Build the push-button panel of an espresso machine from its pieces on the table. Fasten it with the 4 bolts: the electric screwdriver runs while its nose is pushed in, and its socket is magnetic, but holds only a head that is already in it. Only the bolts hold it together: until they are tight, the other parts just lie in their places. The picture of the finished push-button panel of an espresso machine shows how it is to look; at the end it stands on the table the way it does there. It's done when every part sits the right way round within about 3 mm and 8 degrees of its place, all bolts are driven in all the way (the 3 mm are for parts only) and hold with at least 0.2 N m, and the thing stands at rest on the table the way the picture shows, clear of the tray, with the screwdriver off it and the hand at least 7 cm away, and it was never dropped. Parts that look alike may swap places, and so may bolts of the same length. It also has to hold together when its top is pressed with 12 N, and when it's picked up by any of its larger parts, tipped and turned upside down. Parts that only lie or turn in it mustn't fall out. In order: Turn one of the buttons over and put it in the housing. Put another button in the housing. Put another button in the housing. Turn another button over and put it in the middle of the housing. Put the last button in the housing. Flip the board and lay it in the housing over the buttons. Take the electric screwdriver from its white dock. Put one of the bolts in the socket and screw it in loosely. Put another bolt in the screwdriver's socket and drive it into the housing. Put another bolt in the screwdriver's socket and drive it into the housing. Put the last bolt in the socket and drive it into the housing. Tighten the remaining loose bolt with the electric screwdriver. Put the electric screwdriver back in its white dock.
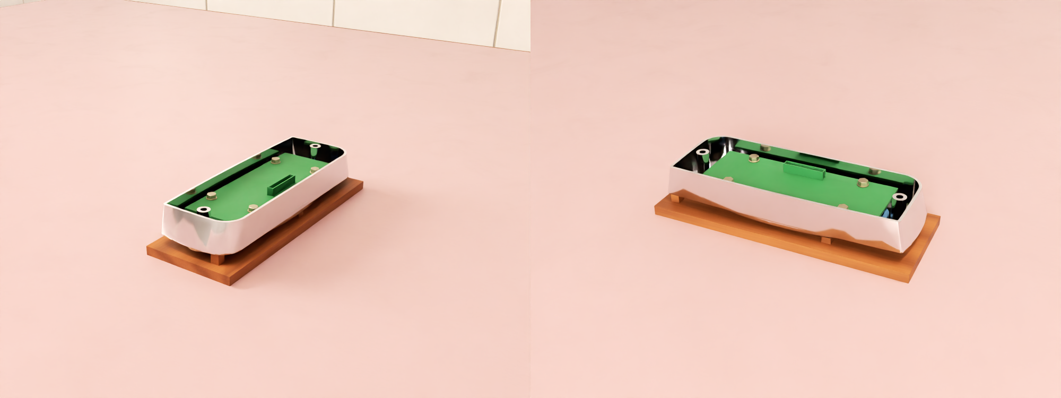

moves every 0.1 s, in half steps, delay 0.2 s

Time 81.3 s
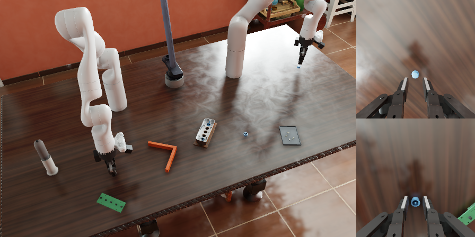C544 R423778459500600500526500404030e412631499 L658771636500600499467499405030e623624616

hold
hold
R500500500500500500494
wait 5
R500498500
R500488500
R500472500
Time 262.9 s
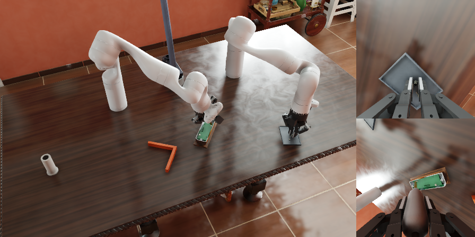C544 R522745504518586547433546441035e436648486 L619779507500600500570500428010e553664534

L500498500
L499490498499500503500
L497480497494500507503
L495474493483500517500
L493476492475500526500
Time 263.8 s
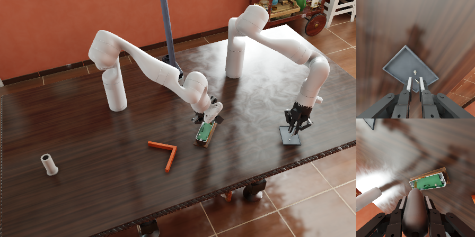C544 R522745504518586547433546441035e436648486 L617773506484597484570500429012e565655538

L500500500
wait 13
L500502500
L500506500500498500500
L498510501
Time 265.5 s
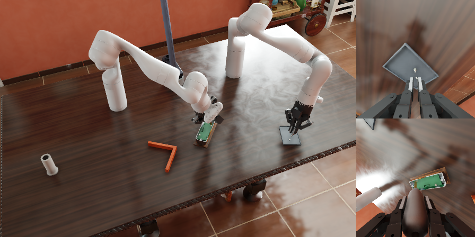C544 R522745504518586547433546441035e436648486 L617773505481597482570500429008e568654539

L498510501500498500500
L498510501500498500500
L500510500500496500500
L500512500
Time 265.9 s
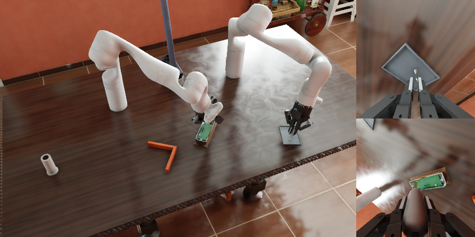C544 R522745504518586547433546441035e436648486 L617774505481597482571500429008e568655538

L499510498
L499510498
L500510500
L501510502
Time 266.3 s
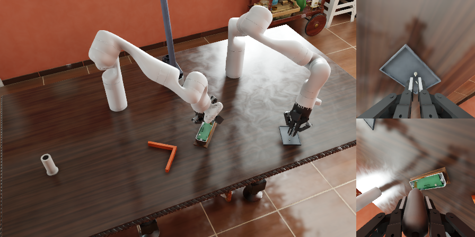C544 R522745504518586547433546441035e436648486 L617777505482597482572501431008e568656537

L501510502
L500508500
L500500500
hold
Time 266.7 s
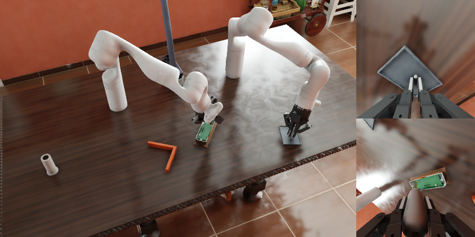C544 R522745504518586547433546441035e436648486 L617779505482596481572500431008e568657537

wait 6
L500500500500500500492
hold
hold
hold
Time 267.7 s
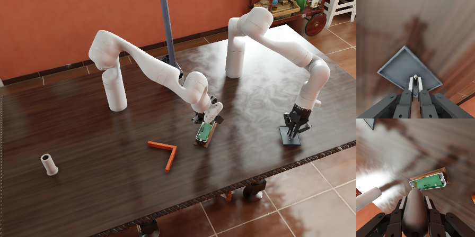C544 R522745504518586547433546441035e436648486 L617779505482597481572500431008e568657537

hold
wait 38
R500492500 L500494500
R500480500 L499480498
R503466503499506504500 L496462499497506499500
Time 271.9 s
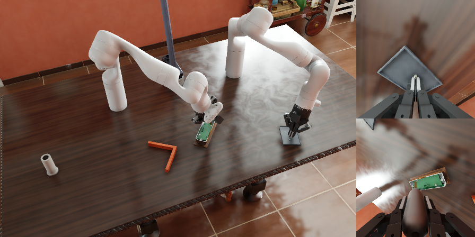C544 R522745504518586547433546441035e436648486 L617779505482597481572500431002e568657537

R511458507496518512500 L486448503494520500500
R520460514492532520500 L477452508490534502500
R524466514490542525500e548440580 L469470509485546501500e531444544
R525476516489546528500e560438595 L464488511484552502500e553442551
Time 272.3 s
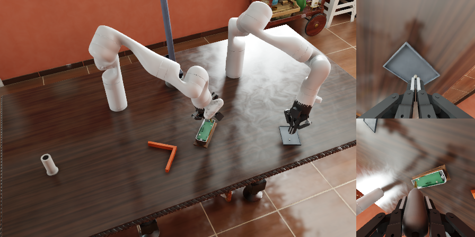C544 R523739505518588545428543445035e437644489 L616772506481596480567499426002e568652540

R528476518488548526500e560444601 L463492509481554501500e560446555
R526476518487548524500e556454601 L463494509478554499500e562454554
R523474517485548523500e551462599 L464496511478554499500e562462552
R523474517484548521500e545470594 L465496509476552498500e563470551
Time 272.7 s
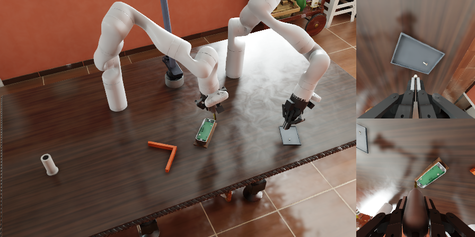C544 R528734508513593533407523471035e449632507 L608767508472593478537489408002e577640550

R524474519485548518500e544478592 L464496507476550498500e565476549
R524476519485548516500e543486589 L463498509476548498500e567482548
R524476519484550514500e542492585 L465496510474548499500e568486547
R524478519483550512500e542498585 L465496510471548498500e571492549
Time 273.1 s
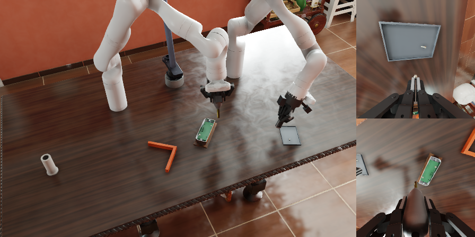C544 R533729512508598520400507505035e459626527 L600767510464590474499472404002e590634560

R523480515483550512500e543504584 L464496511471550498500e576500551
R520478514484544510500e538508575 L461498510469550496500e581506552
R517484511488534507500 L461498510466550495500e585514552
R511490507491522503500 L459500511464552496500e590524554
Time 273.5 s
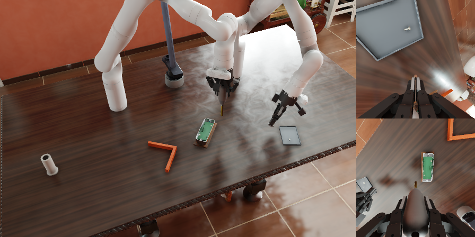C544 R538724516503600506409501541035e468625545 L593766512455585472465454418002e605632571

R505496502496510501500 L461498510460552495500e596534559
L457498511460552495500e600546559
L457496511458550496500e603558560
L458496509456548495500e597568556
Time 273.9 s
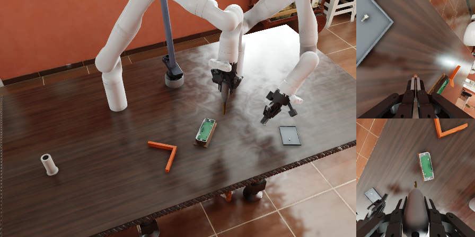C544 R541721518501600499417501556035e472626553 L584766514447579469437439452002e624636581

L460496508453546494500
L457494509453546494500
L455496512452546492500
L456498514450546493500
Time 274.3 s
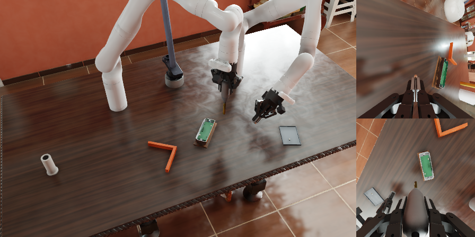C544 R541722518501600499417501556035e472626552 L575765516438571466425434499002e643649592

L456498514448544491500
L457498511447542489500
L455498510447542489500
L456498508445540490500
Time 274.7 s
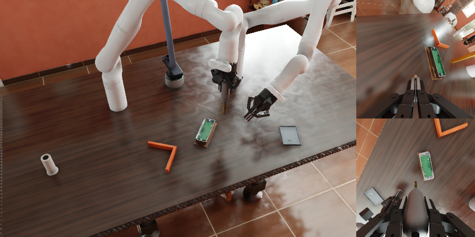C544 R541722518501600499417501556035e472626552 L566764519430562463429448547002e655664599

L450498508445536490500
L449498506450530491500
L449498500461524493500
L452498490475514494500
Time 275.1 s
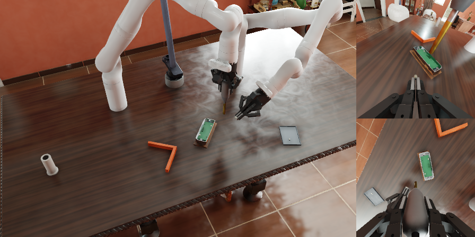C544 R541722518501600499417501556035e472626552 L556764521424552461445480581002e663681601

L457500486489508498500
L465500487
L481500490
hold
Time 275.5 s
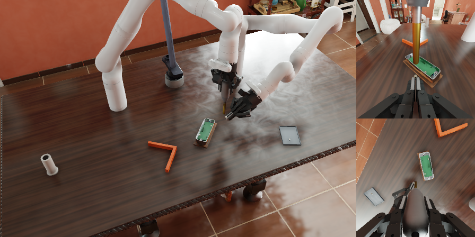C544 R541722518501600499417501556035e472626552 L546764520421547461456500590002e664691596

hold
hold
hold
hold
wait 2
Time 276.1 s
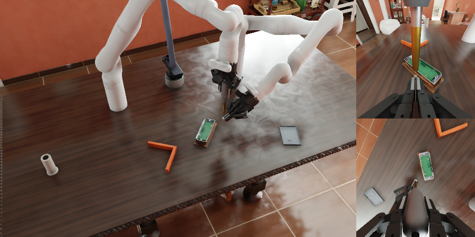C544 R541722518501600499417501556035e472626552 L544764519421547461456499590002e663691593

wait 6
R500500500
R497508499
R497514499
R497518499
R500516500
R498516501
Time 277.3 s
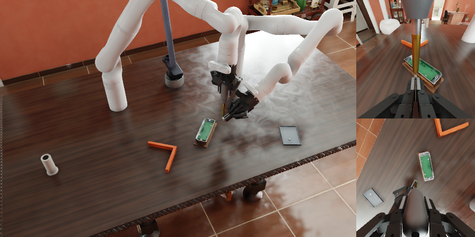C544 R541724517501600499417501556035e472626552 L544764519421547461456499590002e663691593

R500510500
R500506500
R500506500500496500500
R500504500500482500500
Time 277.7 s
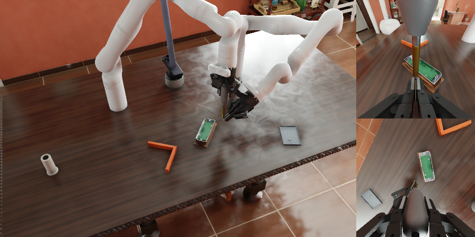C544 R540727517501600499417501556035e473626552 L544764519421547461456499590002e663691593

R500500500500468500500
R499500498500462500500
R499500498500460500500
R499500498500462500500
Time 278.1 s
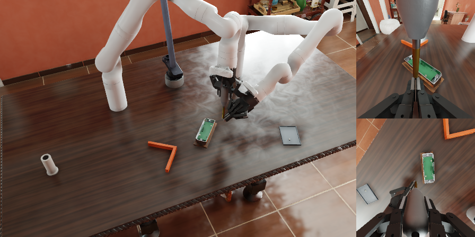C544 R540728517500600499409501542035e472627551 L544764519421547461456499590002e663691593

R498500501500462500500
R500500500500462500500 L501498502498500501500
R500500500500462500500
R500500500498460501500
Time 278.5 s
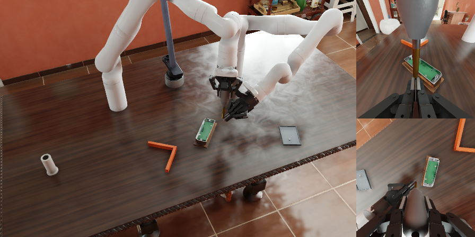C544 R540728517501600500401501514035e471626549 L544764519421547461456499590002e663691592

R500500500498460501500
R499500498500462500500
R499502498500462500500
R500500500500462500500
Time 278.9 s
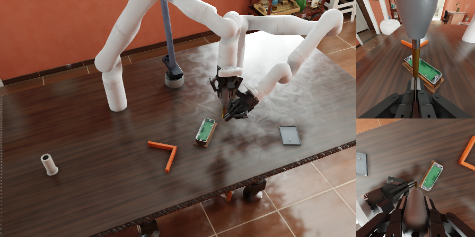C544 R540728517501600500401501485035e471626547 L544764519421546461455500590002e663691593

R500500500498462501500
R500498500498462501500
R499498498500460500500 L500500500
R499498498500460500500
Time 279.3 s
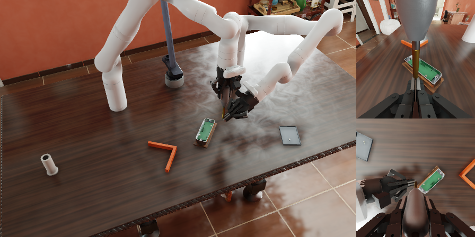C544 R540728517501600500409501458035e470626544 L544764519421546461456500590002e663691593

R500498500500466500500
R501498502498482501500
hold
R499498498500500500500
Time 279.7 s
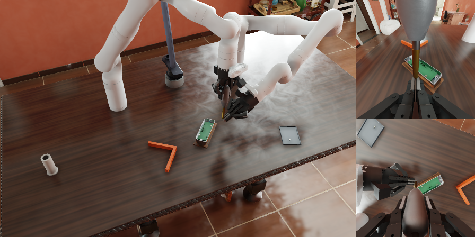C544 R540728517501600500424500435035e469626542 L544764519421546461456500590002e663691593

hold
hold
hold
hold
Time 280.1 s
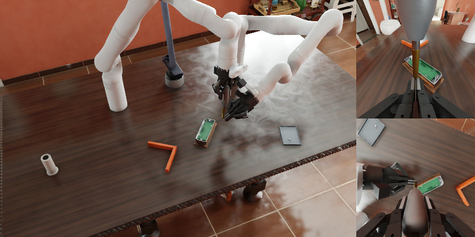C544 R540728517501600500424501435035e469626542 L544764519421546461456500590002e664691593

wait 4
L500500500500500500514
L500500500500500500504
hold
hold
hold
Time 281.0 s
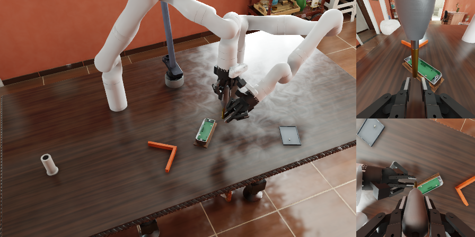C544 R540728517501600500424500435035e469626542 L544764519421546461456500590019e664691593

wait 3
L508500504
L518496508
L540490515501500497500
L563484526505500496500
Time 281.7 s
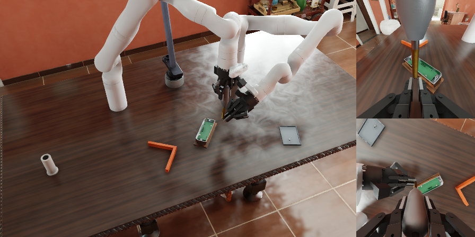C544 R540728517501600500424500435035e469626542 L544764519420546461456500590010e664691594

R500492500 L585486522516496492500
R499482498 L595492510533490486500
R492480495500498500500 L595496491547486478500
R480488486 L589500476554482474500
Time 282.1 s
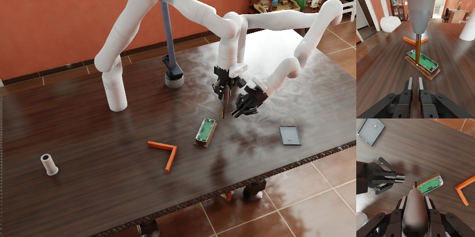C544 R540728517500600500424500435035e469626542 L557761523423551462454497589010e665683605

R464502477500498500500 L576502468554480472503
R452512468500496500500 L571502468551478471503
R448516463500494500500 L567500469546476468503
R446518462500494500500 L567498469543476467496
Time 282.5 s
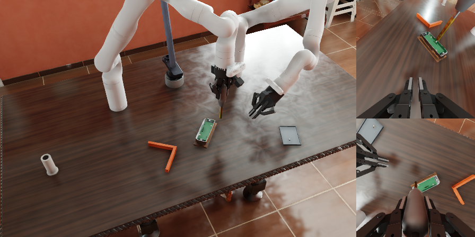C544 R536726514500600500425500434035e466624541 L575761520438574476441476577010e647652596

R448516463500494500500 L566498470543476465500
R459518470 L567498469540474464500
R471524479500498500500 L567498469538472463505
R483524489 L567500469537470461500
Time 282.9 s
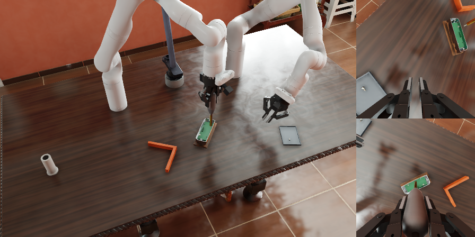C544 R525730506501600500428501431035e459621539 L590761513459591493423469555013e626639580

R492524495 L566502470535470457500
R500518500 L562508471532474459500
R501510502 L555518476525478463500
L541532483519482472500
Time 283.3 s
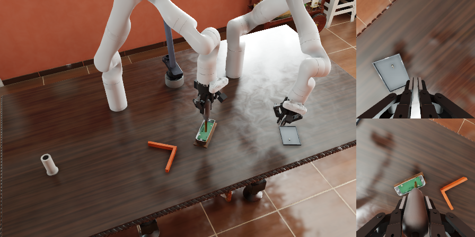C544 R520735503501600500428501430035e457621537 L604761507484598512406481530008e610640563

R500498500500498500500 L524542489512490481500
L511546496505496490500
L504540499
L499528498
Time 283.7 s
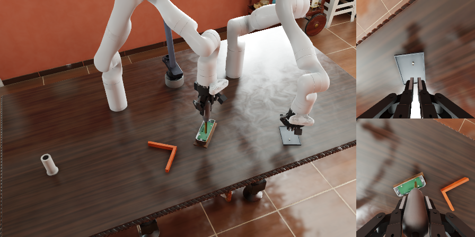C544 R520737503501600500429500430035e458622537 L613767503501597525401497515008e602649550

L497514499
hold
L502498499499500498500
L500498500
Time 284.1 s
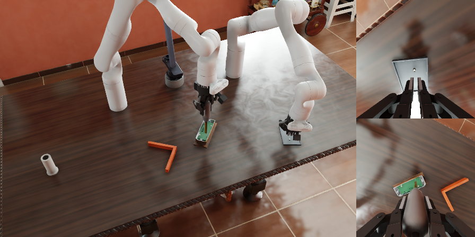C544 R521737503501600500429501430035e458621537 L614773503503597526401499515008e602652548

hold
hold
hold
hold
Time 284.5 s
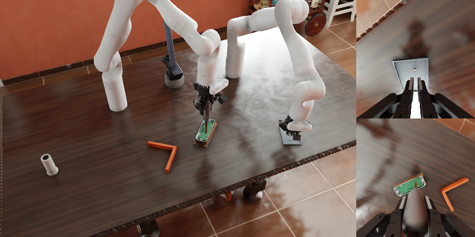C544 R521737503501600500429501430035e458622537 L614773503504597526401500515008e601652548

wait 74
R500500500
R502504499
R504508499
R504508499
R502508499
R502508499
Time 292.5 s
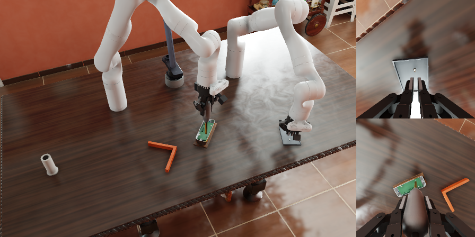C544 R521738503501600500429501430035e459622536 L614773503504597526401500515008e601652548

R500508500
R502506499
R500504500
R500504500
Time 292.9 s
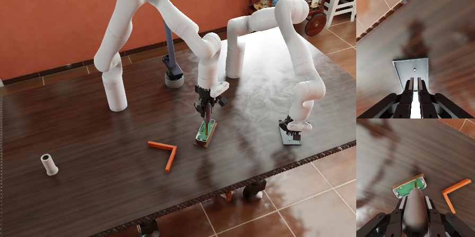C544 R521740503501600500429500430035e460623536 L614773503504597526401500515008e601652548

R500502500
R500502500
R500502500
R500502500
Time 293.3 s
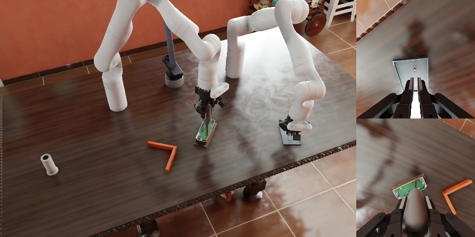C544 R521741503501600500429501430035e460623535 L614773503504597526401500515008e601652548

R500502500
R500504500
hold
hold
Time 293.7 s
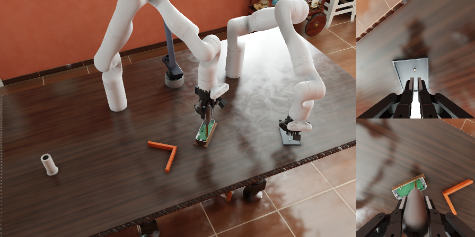C544 R521742503501600500429501430035e460623535 L614773503504597526401500515008e601652548

hold
hold
hold
hold
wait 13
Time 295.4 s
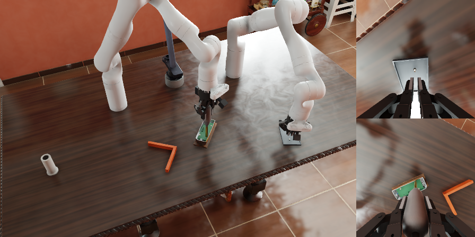C544 R521742503501600500429501430035e461623535 L614773503504597526401500515008e601652548

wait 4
R500502500
R498506501
R498508501
R498512501
hold
R498510501
hold
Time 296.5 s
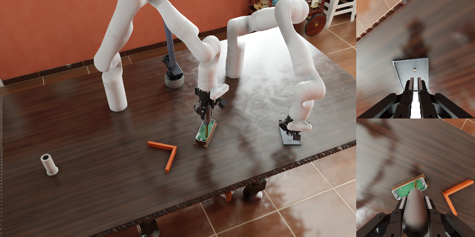C544 R521743503501600500429501429035e461623535 L614773503504597526401500515008e601652548

hold
hold
hold
R500508500
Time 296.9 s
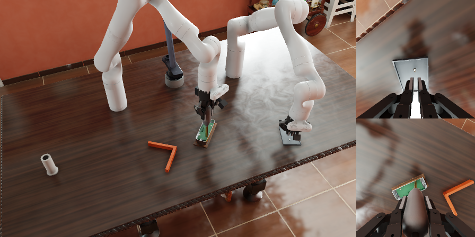C544 R521743503501600500429501430035e461623535 L614773503504597526401500515008e601652548

hold
hold
R498510501
hold
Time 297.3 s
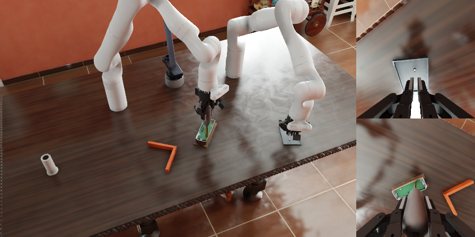C544 R521743503501600500429500430035e461624535 L614773503504597526401500515008e601652548

hold
hold
hold
hold
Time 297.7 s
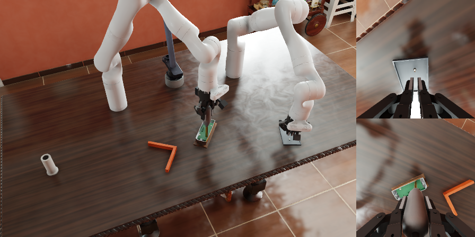C544 R521743503501600500429501429035e461624535 L614773503504597526401500515008e601652548

R498510501
hold
R498510501
hold
